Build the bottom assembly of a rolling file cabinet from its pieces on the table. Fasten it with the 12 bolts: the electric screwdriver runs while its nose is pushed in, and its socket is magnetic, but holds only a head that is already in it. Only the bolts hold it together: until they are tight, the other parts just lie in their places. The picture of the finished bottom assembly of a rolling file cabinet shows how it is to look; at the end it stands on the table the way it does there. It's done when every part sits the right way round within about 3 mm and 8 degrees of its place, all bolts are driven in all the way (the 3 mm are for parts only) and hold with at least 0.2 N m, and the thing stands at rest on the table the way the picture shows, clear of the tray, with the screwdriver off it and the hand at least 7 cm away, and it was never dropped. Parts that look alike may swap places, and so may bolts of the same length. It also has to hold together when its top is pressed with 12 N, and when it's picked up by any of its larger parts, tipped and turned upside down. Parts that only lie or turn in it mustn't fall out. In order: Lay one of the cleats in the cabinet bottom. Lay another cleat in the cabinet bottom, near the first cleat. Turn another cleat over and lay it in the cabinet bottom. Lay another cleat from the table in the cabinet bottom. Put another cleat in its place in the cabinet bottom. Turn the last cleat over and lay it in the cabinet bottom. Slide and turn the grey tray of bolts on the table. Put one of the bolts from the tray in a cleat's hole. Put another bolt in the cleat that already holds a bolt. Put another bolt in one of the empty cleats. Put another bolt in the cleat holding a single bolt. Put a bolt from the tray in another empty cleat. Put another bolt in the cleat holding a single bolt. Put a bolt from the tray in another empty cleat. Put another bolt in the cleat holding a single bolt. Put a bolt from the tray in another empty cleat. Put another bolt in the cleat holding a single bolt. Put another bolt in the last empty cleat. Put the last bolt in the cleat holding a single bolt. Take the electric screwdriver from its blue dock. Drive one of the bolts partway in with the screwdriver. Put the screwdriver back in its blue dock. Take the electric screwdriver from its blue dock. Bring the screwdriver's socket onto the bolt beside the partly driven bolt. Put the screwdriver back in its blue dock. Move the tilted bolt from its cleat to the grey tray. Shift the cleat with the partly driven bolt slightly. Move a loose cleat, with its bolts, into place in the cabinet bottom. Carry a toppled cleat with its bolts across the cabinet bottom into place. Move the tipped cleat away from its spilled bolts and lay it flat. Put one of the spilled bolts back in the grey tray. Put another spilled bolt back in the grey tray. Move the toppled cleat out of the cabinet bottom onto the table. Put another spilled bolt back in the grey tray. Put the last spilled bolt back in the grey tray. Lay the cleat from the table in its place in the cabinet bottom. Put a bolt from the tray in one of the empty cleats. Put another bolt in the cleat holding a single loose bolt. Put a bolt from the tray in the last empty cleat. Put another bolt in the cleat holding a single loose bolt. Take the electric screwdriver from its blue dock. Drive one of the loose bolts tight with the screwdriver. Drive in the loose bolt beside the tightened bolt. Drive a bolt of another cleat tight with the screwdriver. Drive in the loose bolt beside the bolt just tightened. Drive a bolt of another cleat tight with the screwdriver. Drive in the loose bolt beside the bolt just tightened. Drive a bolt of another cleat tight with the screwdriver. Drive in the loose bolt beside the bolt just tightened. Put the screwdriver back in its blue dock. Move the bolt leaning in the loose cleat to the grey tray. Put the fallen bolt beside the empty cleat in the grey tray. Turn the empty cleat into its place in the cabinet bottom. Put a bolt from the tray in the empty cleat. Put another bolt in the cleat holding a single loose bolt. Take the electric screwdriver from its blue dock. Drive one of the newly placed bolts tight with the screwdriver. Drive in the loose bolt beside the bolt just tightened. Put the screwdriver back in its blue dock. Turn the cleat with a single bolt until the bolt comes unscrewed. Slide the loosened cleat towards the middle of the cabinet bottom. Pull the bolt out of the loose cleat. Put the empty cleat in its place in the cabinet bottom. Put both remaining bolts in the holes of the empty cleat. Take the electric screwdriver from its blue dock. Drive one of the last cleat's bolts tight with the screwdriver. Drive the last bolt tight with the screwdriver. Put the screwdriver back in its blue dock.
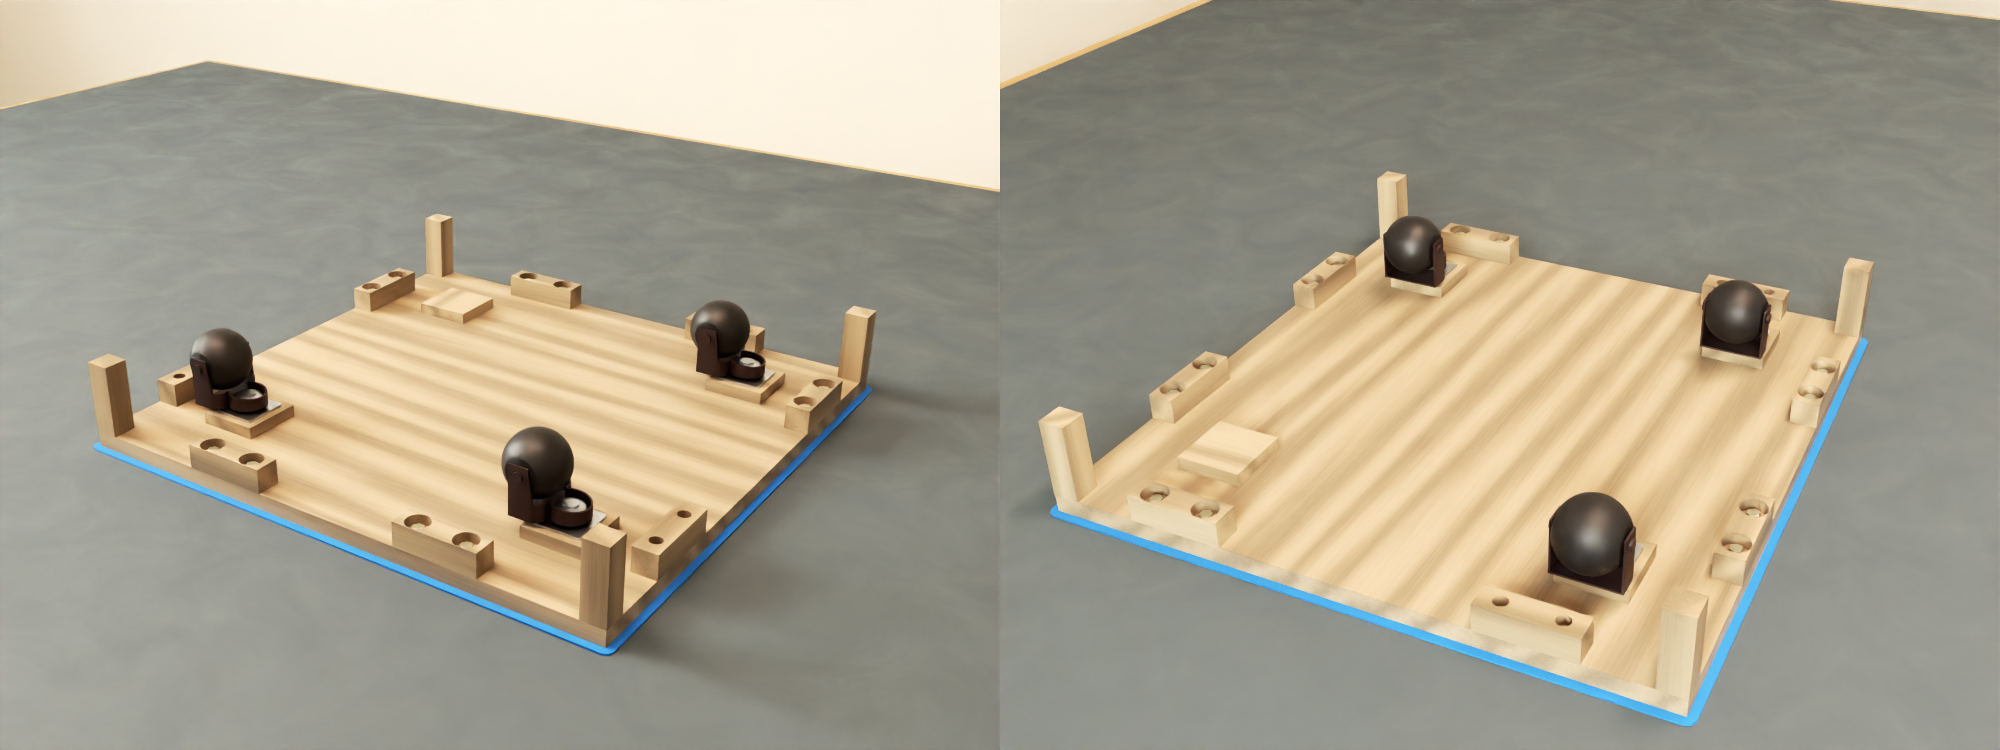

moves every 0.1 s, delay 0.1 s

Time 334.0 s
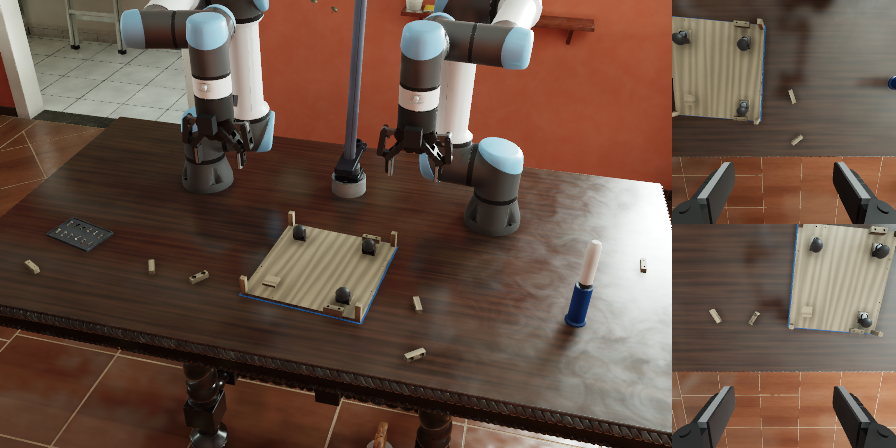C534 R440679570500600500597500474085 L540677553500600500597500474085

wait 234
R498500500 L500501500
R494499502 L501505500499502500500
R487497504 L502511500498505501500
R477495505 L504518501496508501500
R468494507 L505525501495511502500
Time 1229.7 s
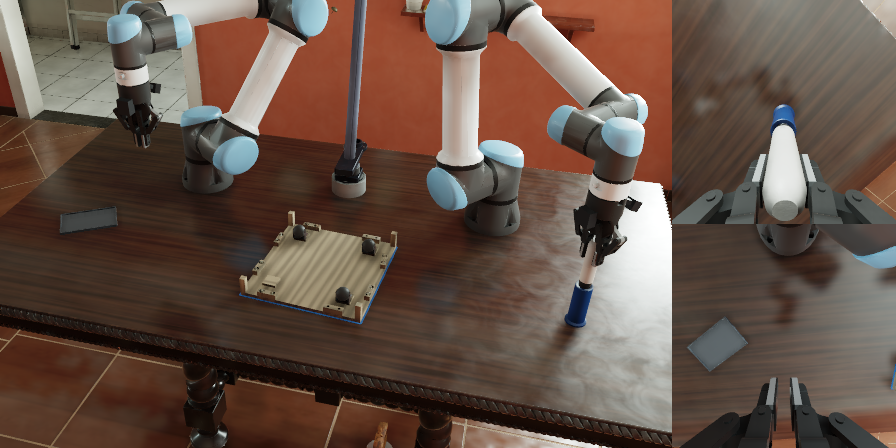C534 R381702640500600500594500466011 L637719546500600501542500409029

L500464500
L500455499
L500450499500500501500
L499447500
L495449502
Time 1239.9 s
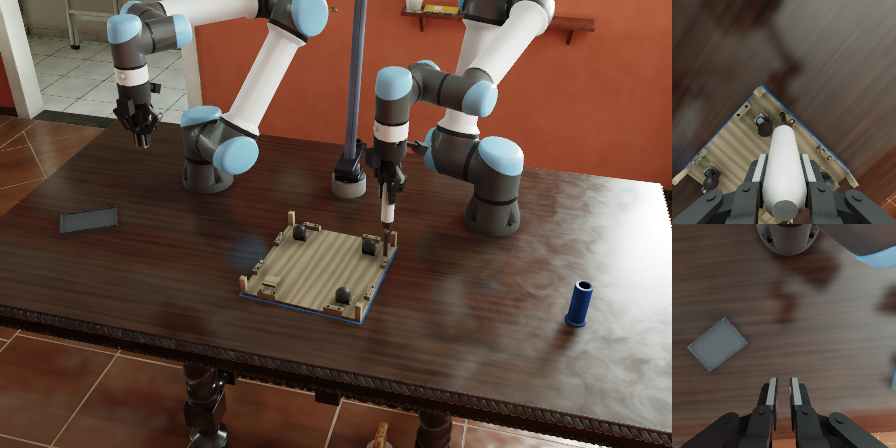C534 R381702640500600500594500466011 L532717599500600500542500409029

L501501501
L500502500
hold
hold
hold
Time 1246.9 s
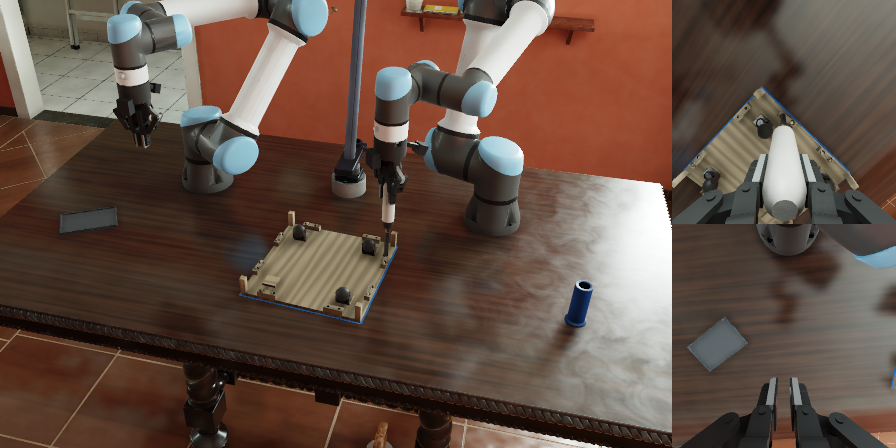C534 R381702640500600500594500466011 L532717600501600500542500409029

L500496499
L500495499
hold
hold
hold
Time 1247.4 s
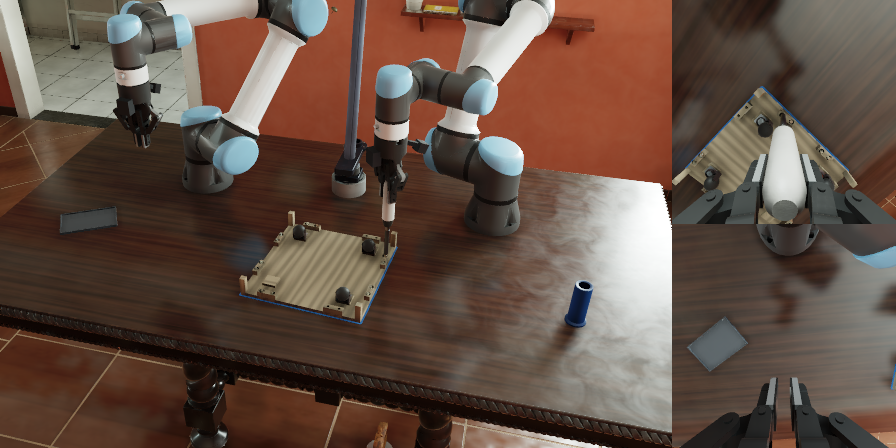C534 R381702640500600500594500466011 L532716599500600500542500409029

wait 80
L499499501
L498498502
L494498504
L491498505
L492501505
L494504503
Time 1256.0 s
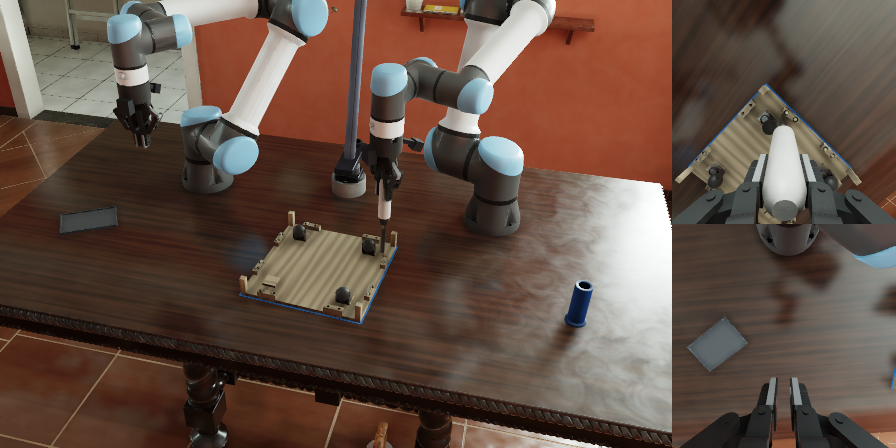C534 R381702640500600500594500466011 L529716601501600500542500409029

L497507502
L499507501
L500507500
L501506499
L502503499
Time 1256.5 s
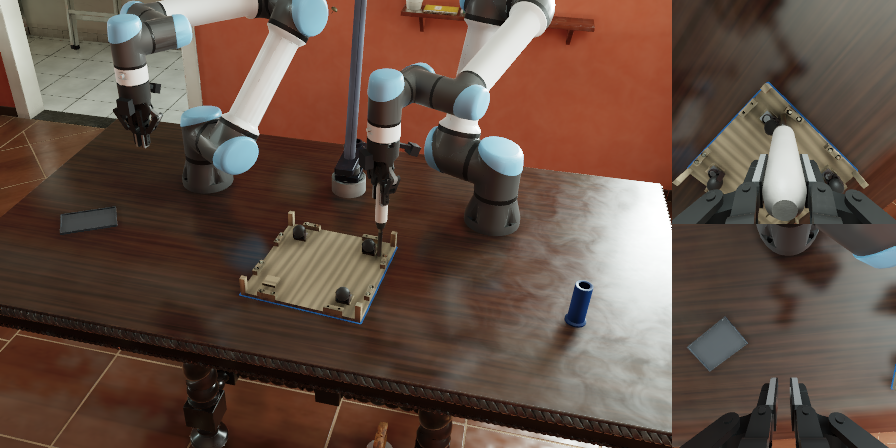C534 R381702640500600500594500466011 L528720602500600500542500409029

L502500500
L502499499
L502499499
L502499499
L502499500
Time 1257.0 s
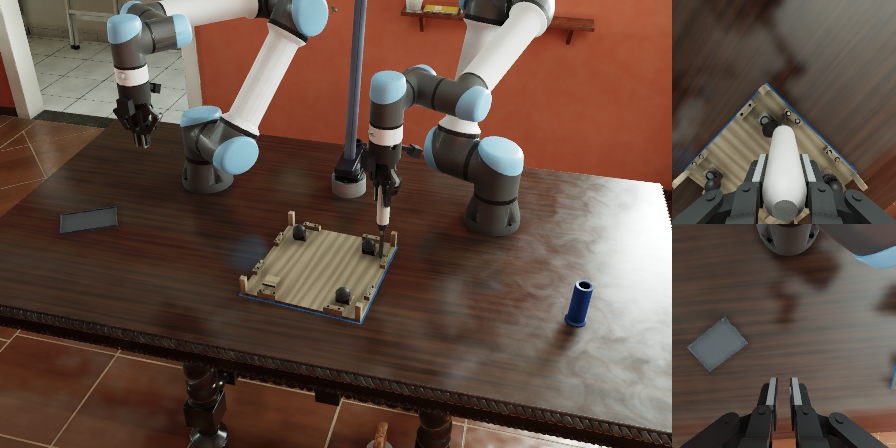C534 R381702640500600500594500466011 L529720601500600500542500409029

hold
L501499500
hold
hold
hold
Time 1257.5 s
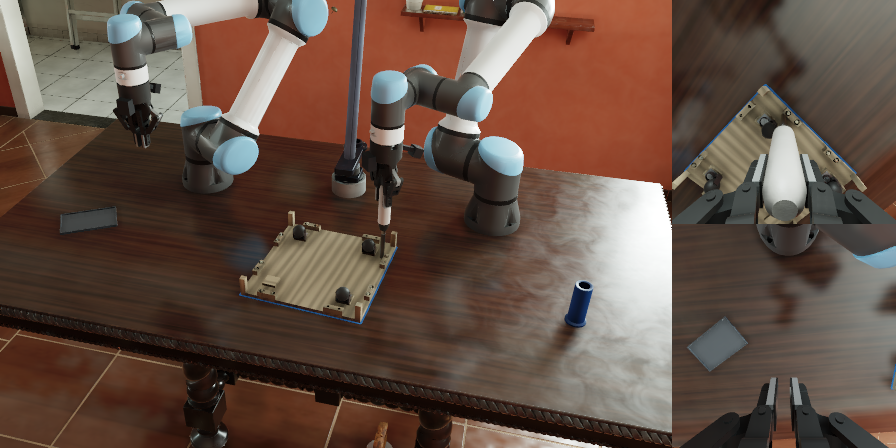C534 R381702640500600500594500466011 L530720601500600500542500409029

hold
hold
hold
hold
hold
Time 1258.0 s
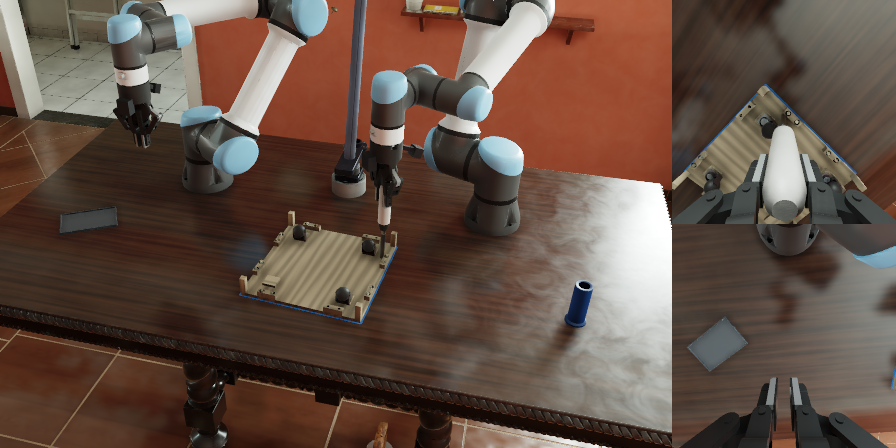C534 R381702640500600500594500466011 L530720601500600500542500409029

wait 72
L499498500
L498496500
L498492501
L500490500
L502490498
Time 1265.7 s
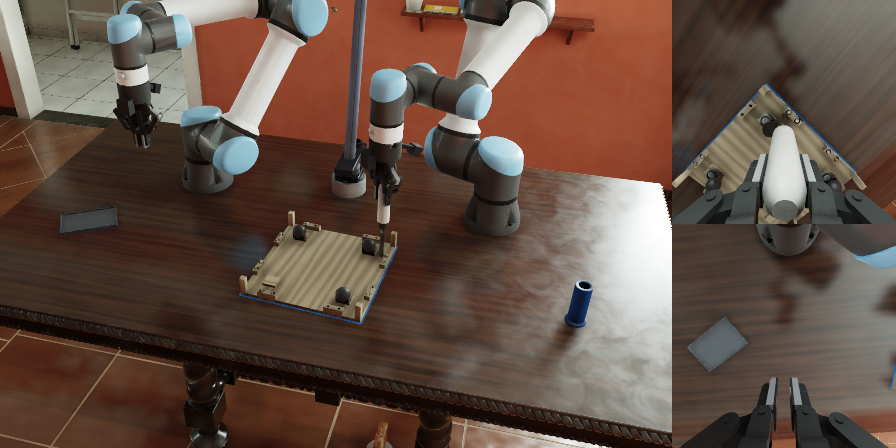C534 R381702640500600500594500466011 L529718602500600500542500409029

L504492497
L506494496
L507497496
L507499497
L504501498
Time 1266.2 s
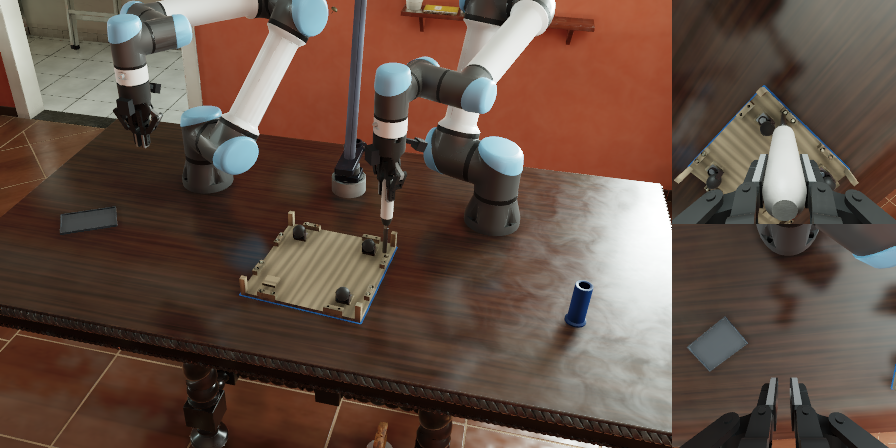C534 R381702640500600500594500466011 L532715600500600500542500409029

L502502499
L501502500
L500502500
L500503500
L500502500
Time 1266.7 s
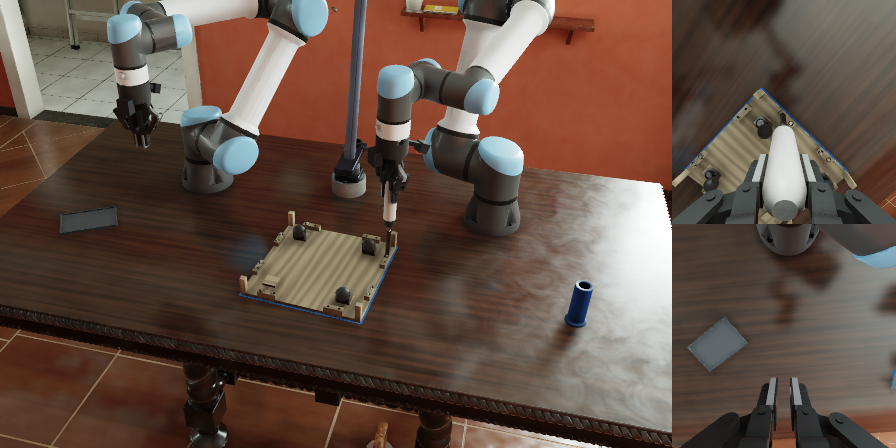C534 R381702640500600500594500466011 L533716599500600500542500409029

L499501500
hold
L499501500
hold
hold
